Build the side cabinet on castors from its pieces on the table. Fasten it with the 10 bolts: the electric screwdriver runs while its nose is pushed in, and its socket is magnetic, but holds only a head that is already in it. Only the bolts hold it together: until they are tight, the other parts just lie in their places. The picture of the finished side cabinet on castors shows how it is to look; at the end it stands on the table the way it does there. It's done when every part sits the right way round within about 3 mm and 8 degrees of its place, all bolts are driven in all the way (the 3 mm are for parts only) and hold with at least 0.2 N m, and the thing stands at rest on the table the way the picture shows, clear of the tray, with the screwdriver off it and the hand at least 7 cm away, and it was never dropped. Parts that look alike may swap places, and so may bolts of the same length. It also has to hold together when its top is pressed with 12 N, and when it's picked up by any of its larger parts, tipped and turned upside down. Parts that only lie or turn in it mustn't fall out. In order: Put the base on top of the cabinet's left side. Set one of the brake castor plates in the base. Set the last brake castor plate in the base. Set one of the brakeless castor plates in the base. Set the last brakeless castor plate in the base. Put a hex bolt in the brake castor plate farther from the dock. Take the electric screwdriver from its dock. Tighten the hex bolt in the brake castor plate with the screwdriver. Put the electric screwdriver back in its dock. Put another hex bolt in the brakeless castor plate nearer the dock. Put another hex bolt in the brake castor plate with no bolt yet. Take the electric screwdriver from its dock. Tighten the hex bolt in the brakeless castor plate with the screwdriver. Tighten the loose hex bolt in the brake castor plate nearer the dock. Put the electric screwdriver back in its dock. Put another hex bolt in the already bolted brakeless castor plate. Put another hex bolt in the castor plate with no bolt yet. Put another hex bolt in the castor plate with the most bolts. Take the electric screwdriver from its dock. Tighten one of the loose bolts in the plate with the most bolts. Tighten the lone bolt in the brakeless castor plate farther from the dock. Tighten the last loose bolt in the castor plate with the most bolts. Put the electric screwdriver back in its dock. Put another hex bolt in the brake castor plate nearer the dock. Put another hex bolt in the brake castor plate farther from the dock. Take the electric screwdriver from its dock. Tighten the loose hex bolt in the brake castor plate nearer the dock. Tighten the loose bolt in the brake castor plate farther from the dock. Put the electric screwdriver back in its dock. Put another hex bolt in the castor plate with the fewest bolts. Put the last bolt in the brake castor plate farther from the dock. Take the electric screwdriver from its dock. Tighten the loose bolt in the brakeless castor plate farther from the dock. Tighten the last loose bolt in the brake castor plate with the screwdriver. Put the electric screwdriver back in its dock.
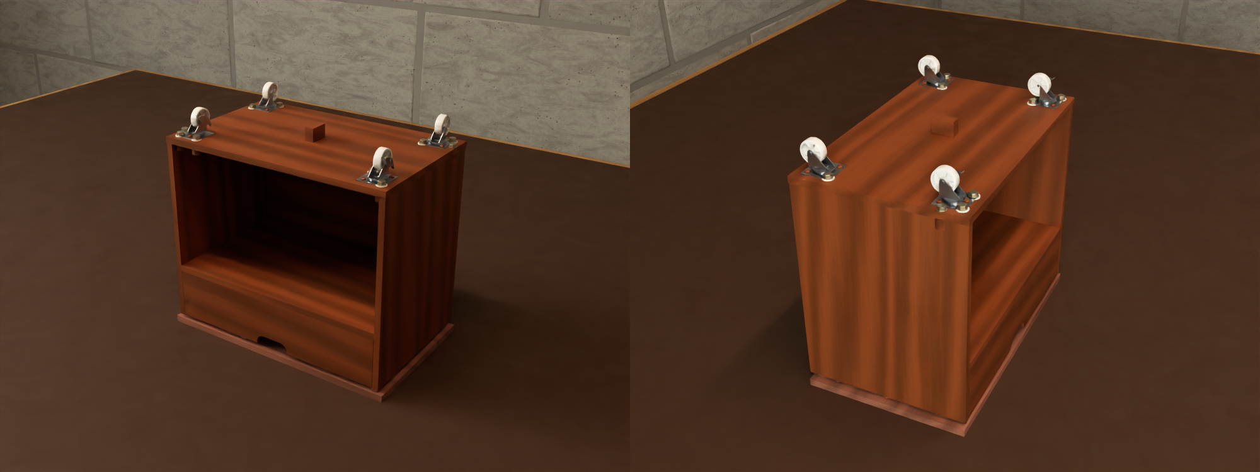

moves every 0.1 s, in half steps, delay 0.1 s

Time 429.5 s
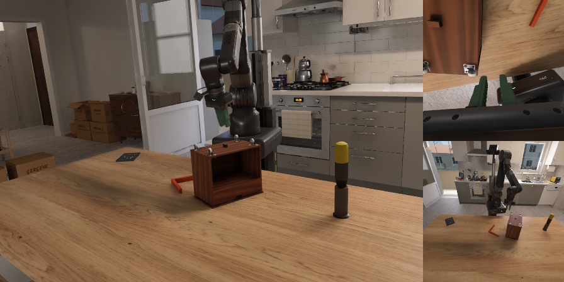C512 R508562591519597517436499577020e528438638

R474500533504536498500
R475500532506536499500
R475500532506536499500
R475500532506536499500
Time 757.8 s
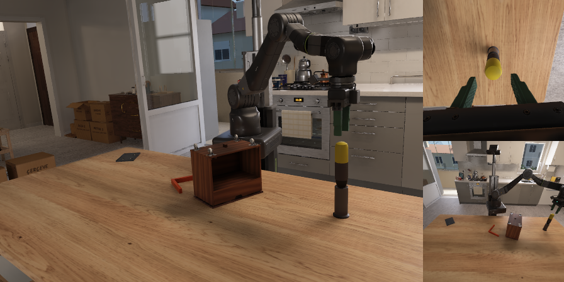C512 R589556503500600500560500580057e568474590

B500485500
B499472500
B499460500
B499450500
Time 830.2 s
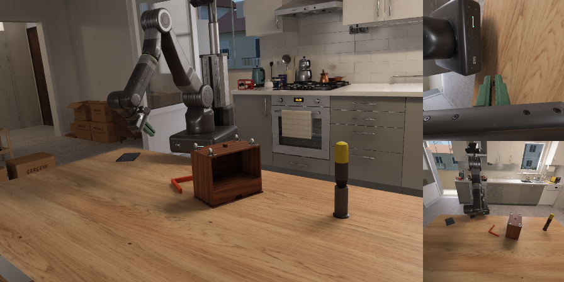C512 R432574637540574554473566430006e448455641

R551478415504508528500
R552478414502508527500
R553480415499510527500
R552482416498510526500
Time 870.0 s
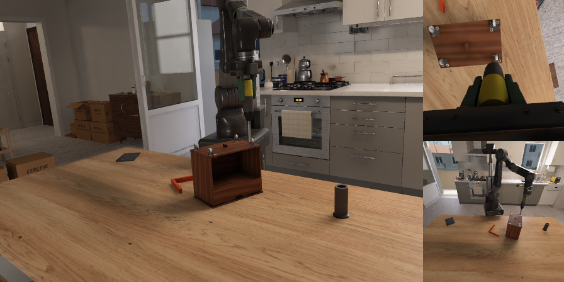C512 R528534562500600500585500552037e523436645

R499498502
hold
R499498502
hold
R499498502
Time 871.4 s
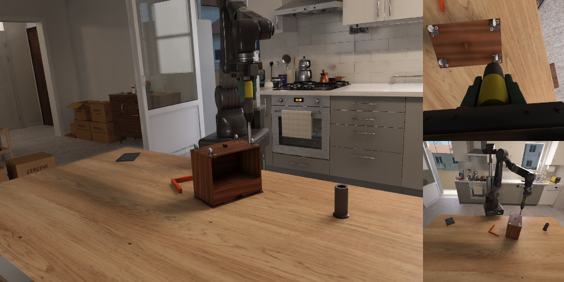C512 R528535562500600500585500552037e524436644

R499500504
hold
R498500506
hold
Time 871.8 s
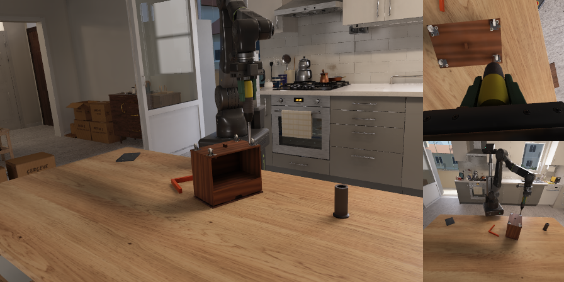C512 R528535562500600500585500552037e523436645

R499498504
hold
hold
hold
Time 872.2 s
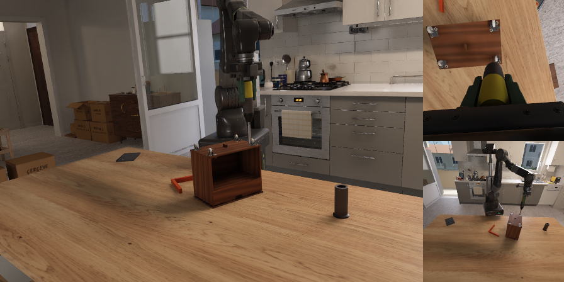C512 R528535563500600500585500552037e523436645

hold
hold
R499498502
R499502502
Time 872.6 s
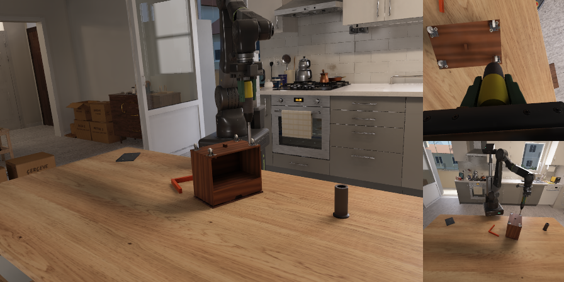C512 R528535563500600500585500552037e523436645

R499506502
R499508502
hold
hold
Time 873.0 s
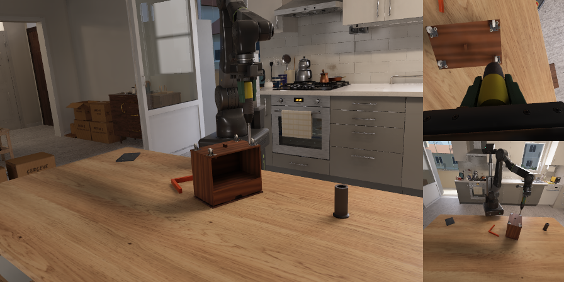C512 R528536563500600500585500552037e523436644

R499504502
hold
R499506502
hold
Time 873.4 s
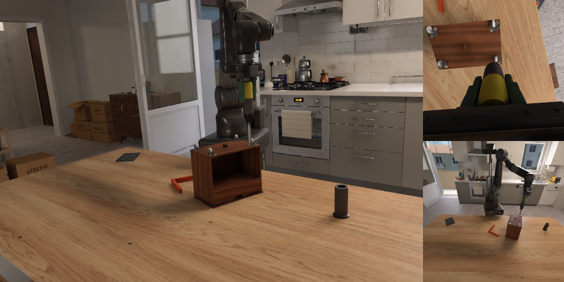C512 R528536563500600500585500552037e523436644

R499504502
hold
hold
hold
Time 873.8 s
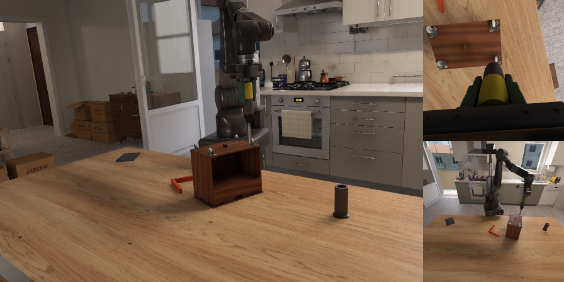C512 R528536563500600500585500553037e523436644

R499504502
hold
hold
R499506502
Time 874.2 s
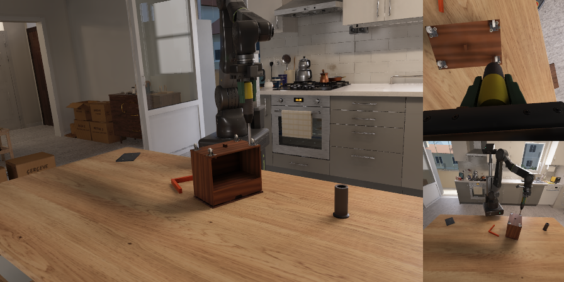C512 R528536563500600500585500552037e523436644

hold
R499504502
hold
hold
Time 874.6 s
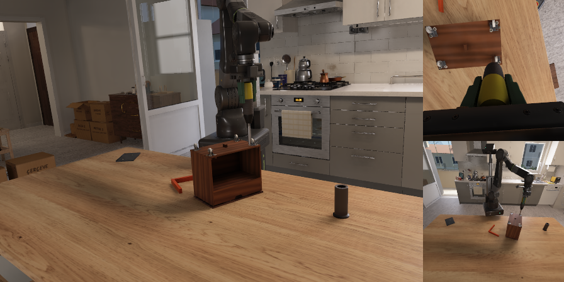C512 R528537563500600500585500552037e524436644

R499504502
hold
R499506502
hold
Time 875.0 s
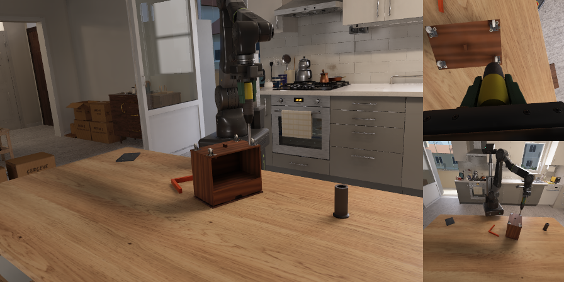C512 R528537563500600500585500552037e524436644

hold
hold
hold
R499506502
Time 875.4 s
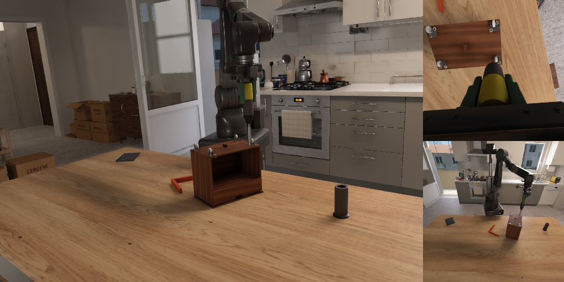C512 R528537563500600500585500552037e524436644

hold
hold
hold
hold
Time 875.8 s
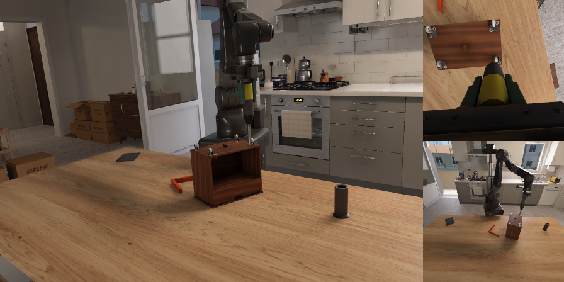C512 R528537563500600500585500553037e524436644

R499506502
hold
hold
hold
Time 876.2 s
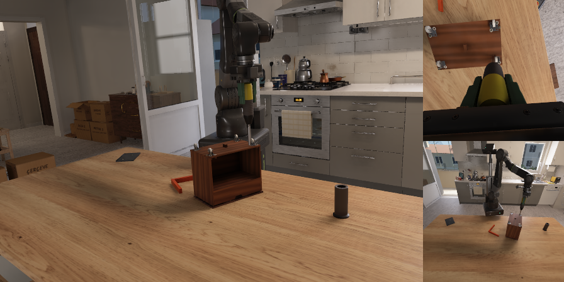C512 R528537563500600500585500553037e524436644

hold
R499506502
hold
hold
hold
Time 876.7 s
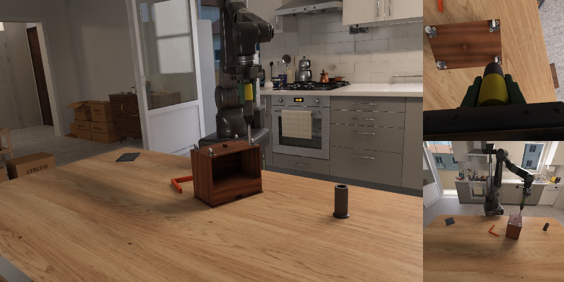C512 R528538563500600500585500553037e524436644

R499506502
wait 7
R499502502
R499498502500498500500
R499496502500494500500
R499498502500494500500
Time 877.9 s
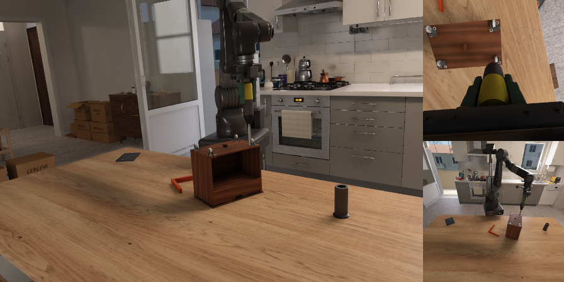C512 R528537563500600500584500554037e523436644

R499498502500494500500
hold
hold
R499498502
hold
R499496502
hold
hold
R499494502
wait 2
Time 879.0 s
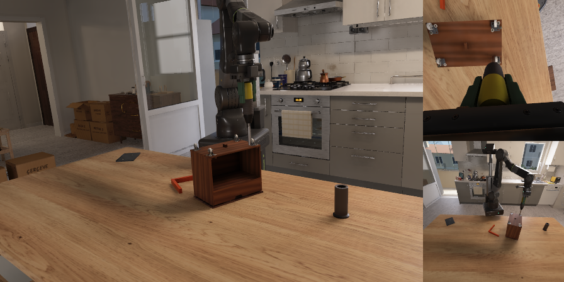C512 R528537563500600500583500556037e523436645

R499492502
hold
R499492502
R500494503
R500494503
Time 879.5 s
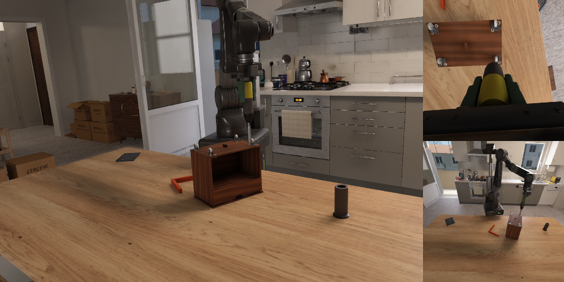C512 R528536563500600500583500556037e523436645

hold
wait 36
R499494502
R499480502
R496462499
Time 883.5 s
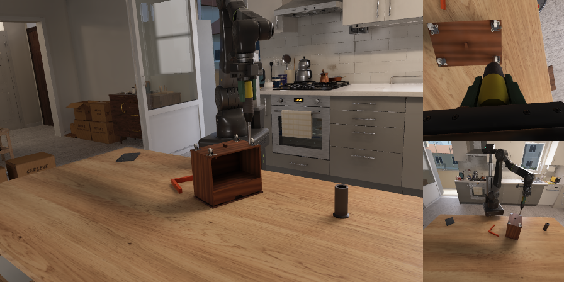C512 R528535563500600500583500556037e523436645

R478454483
R457454464500502500500
R438468447
R427482438500504500500
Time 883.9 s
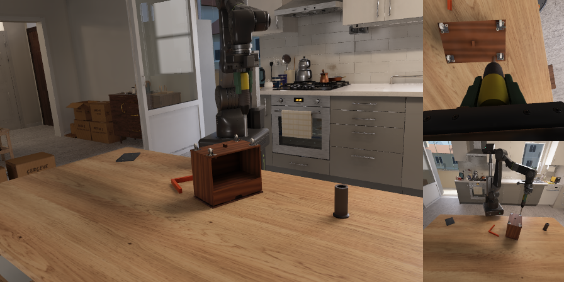C512 R524527559500600500583500556037e522436645

R423492436
R424496438497504500500
R429502445
R435504450
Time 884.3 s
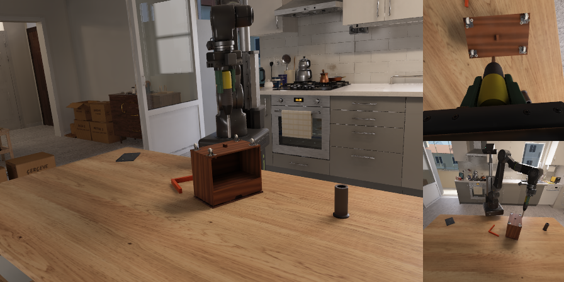C512 R507525545501600500584500554037e520439632

R449508458500502500500
R462512468
R476512482
R491510493
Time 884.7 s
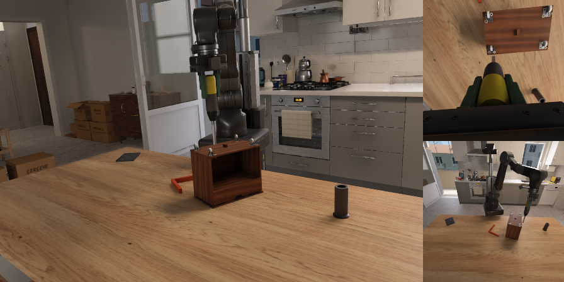C512 R495528535501600500585499553037e516443621

R496504499
hold
hold
hold
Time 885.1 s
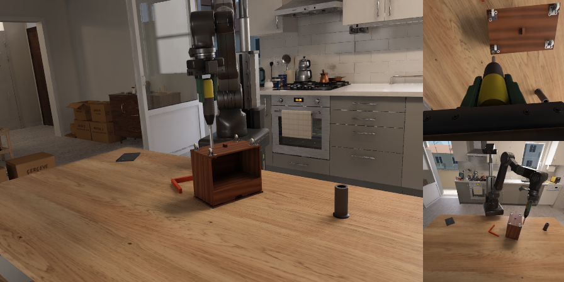C512 R494530533500600500585500553037e516444619

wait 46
R498496506
R495498509
R495498514
R495498514
R495502509
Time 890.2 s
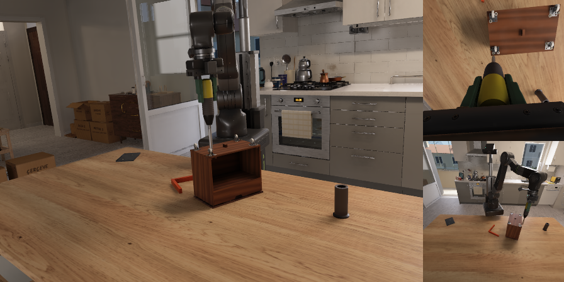C512 R493530534500600500585500553037e515444620

R498504506
R499506504
R500506503
R500506503
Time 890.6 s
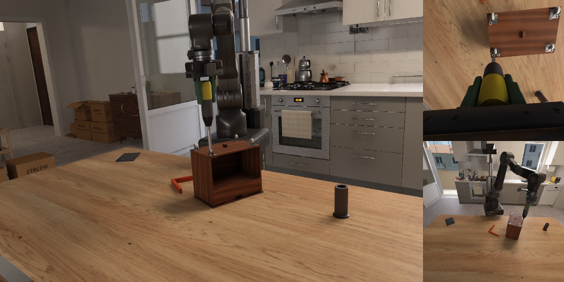C512 R492532535500600500585500553037e515444620

R500506503
R500504503
R500500503
R500500503
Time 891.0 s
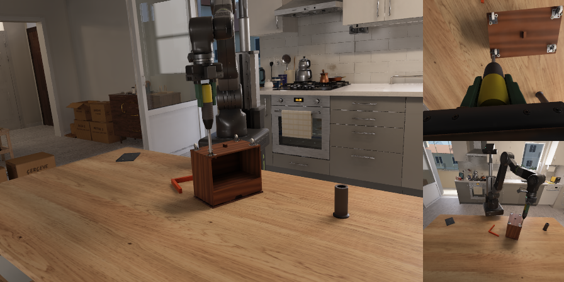C512 R493534535500600500585500553037e515444619

hold
R499498502
hold
R500498503
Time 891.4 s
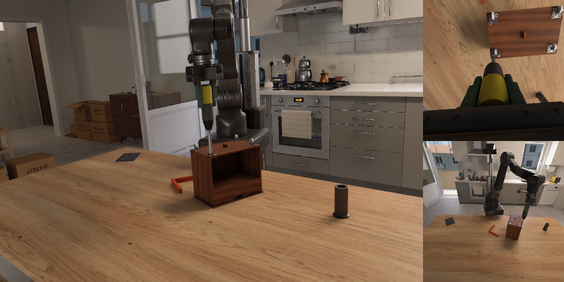C512 R493535535500600500585500553037e515444619

R500498503
hold
hold
R499498504
hold
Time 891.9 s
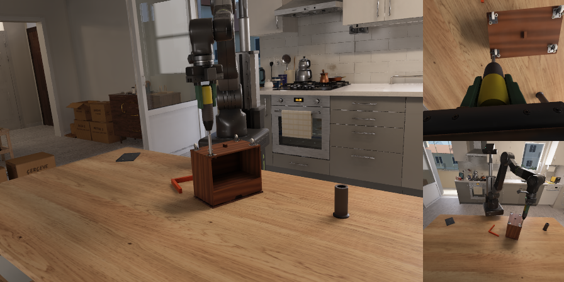C512 R493535535500600500585500553037e515444619

R500498503
hold
hold
R502500501
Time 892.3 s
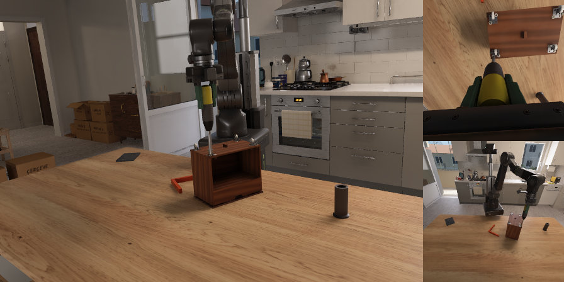C512 R493535535500600500585500553037e515444619

hold
hold
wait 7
R498502503
hold
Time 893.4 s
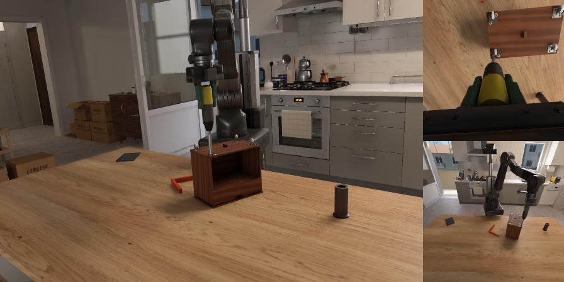C512 R493535535500600500585500553037e515444619

hold
R499502504
hold
R496502505
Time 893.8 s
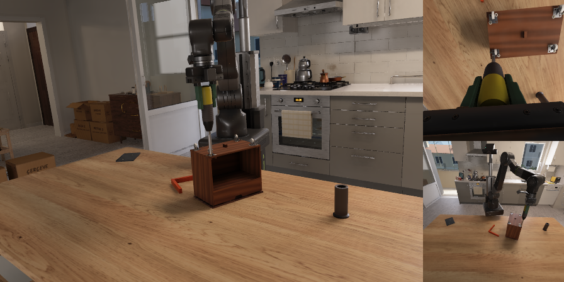C512 R493535535501600499585500553037e515444619

hold
hold
R499502504
hold
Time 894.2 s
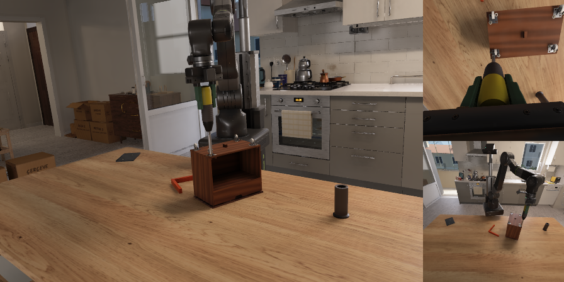C512 R492535536501600499585499553037e515444619

hold
R498504503
hold
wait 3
R499504504
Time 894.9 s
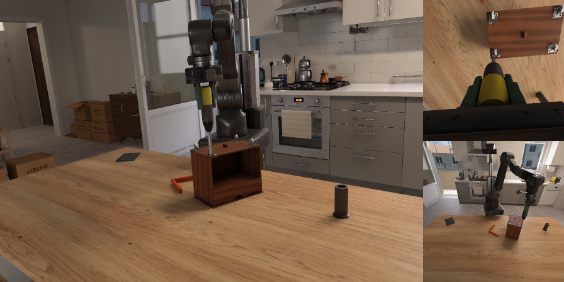C512 R492536536501600499585499553037e515444619

hold
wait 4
R498504503
hold
R498506503
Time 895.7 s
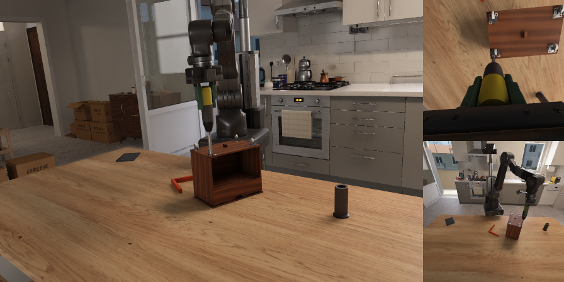C512 R492536536501600499585499553037e515444619

hold
R499504504
hold
hold
hold
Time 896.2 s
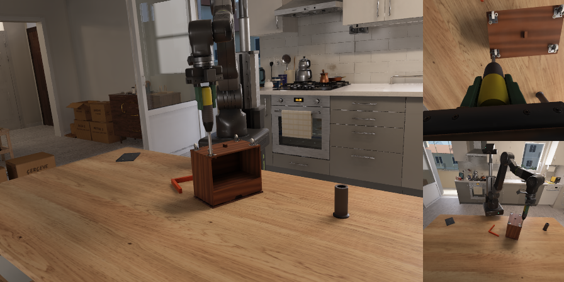C512 R492536536501600499585500553037e515444619

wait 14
R498506503
hold
R498504503
hold
hold
hold
hold
hold
hold
hold
hold
R498502503
hold
R498500503
hold
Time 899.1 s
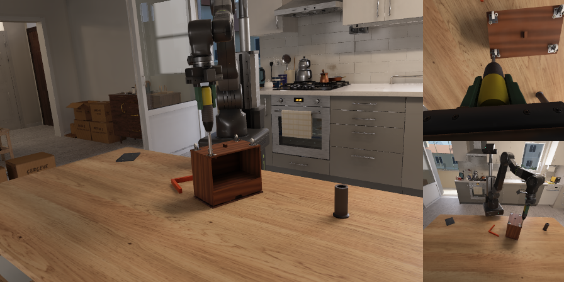C512 R492536536501600499585499553037e515444619

R499498504
R499498504
R499498504
R498498503
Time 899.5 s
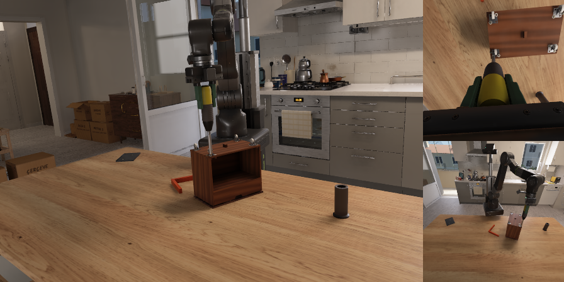C512 R492535536501600499585500553037e515444619

hold
hold
hold
R500500503
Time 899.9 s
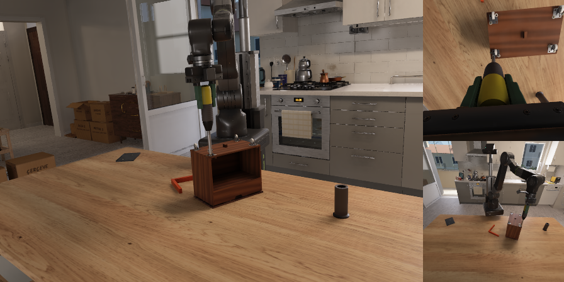C512 R492535536501600499585499553037e515444619

hold
R502496504
R499496504
hold
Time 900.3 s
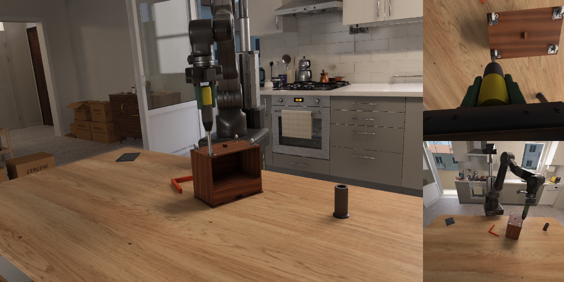C512 R492535536500600500585500553037e515444619

R498496503
R497496500
hold
R500498500
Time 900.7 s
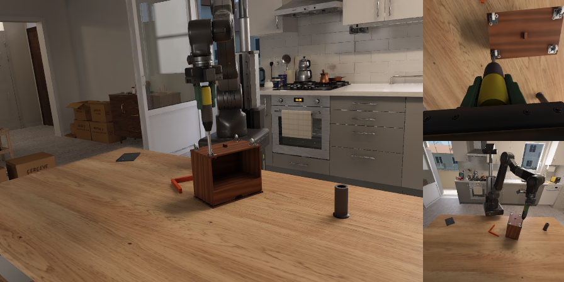C512 R492535536501600500585499553037e515444619

R503498502
hold
hold
R499498504
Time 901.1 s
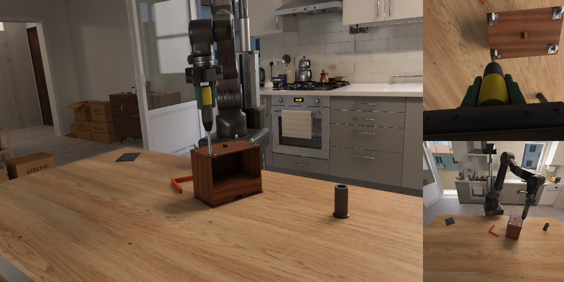C512 R492535536500600500585500553037e515444619

hold
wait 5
R499500502
R500502503
R500504503
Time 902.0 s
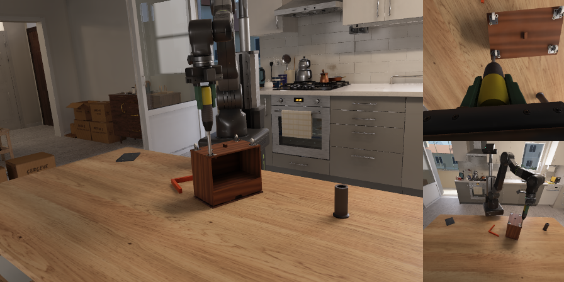C512 R492535536501600500585500553037e515444619

hold
hold
R500504503
hold
hold
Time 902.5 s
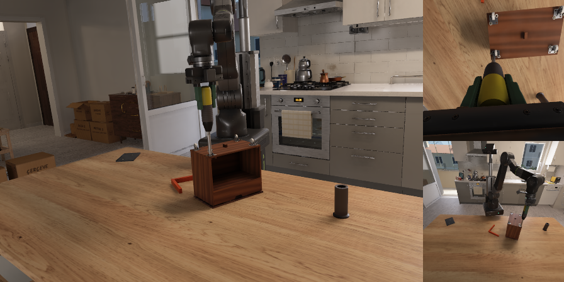C512 R492536536500600500585500553037e515444619

hold
hold
R500504503
hold
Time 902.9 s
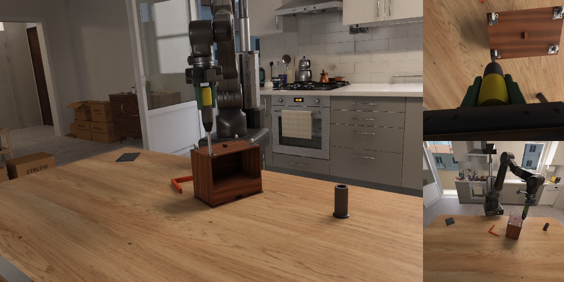C512 R492536536500600500585500553037e515444619

hold
hold
hold
hold
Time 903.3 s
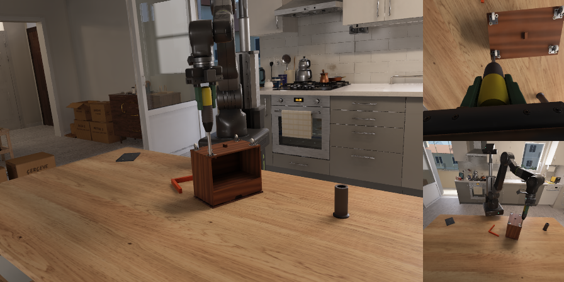C512 R492536536500600500585500553037e515444619

hold
R499504502
hold
hold
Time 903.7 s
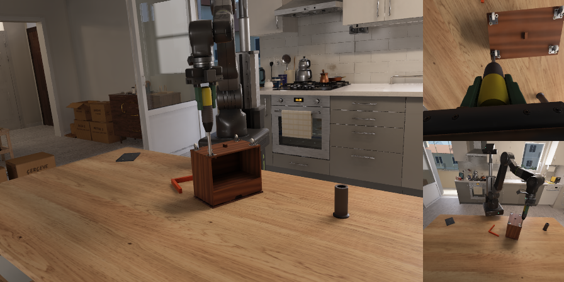C512 R492536536500600500585500553037e515444618

R500502503
hold
hold
hold
